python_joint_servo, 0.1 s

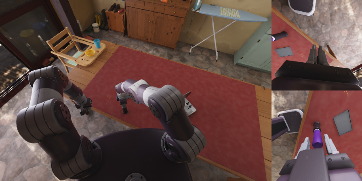R joints -30 52 63 29 0 36 -63, 447 34 947, 0 1 -100, 100 4 1, 52. L joints 17 32 54 78 0 16 -17, 401 292 1009, -1 0 -100, 0 100 0, 9. Torso joints 946. Base. Camera 13 -7 1808, 53 -7 -84, -13 -99 0
right.servo_j([-0.520, 0.910, 1.094, 0.503, 0.008, 0.632, -1.098])
right.gripper.move(0.052)
left.servo_j([0.293, 0.553, 0.935, 1.366, -0.003, 0.288, -0.291])
left.gripper.move(0.009)
torso.move(0.946)
base.move(0.000, 0.000, 0.000)

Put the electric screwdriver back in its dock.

right.servo_j([-0.520, 0.753, 1.137, 0.582, 0.007, 0.672, -1.097])
left.servo_j([0.293, 0.553, 0.936, 1.366, -0.004, 0.287, -0.290])
left.gripper.move(0.010)
